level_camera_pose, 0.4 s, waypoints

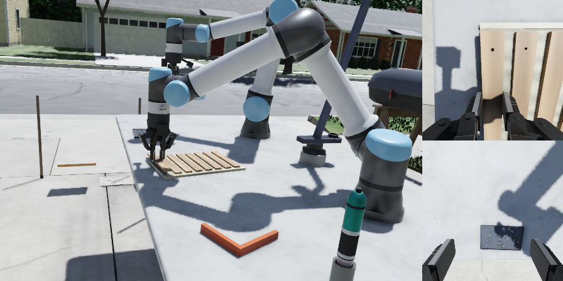R -167 212 1715, 1 100 0, 30 0 -95, 85. L -159 396 1213, 0 100 0, 89 0 46, 23. Camera 443, 2 26 96, 100 -7 0
R458553679501600500530500405085 L460599553500600500589500546023

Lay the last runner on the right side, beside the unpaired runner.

L460600553500600500589500546023
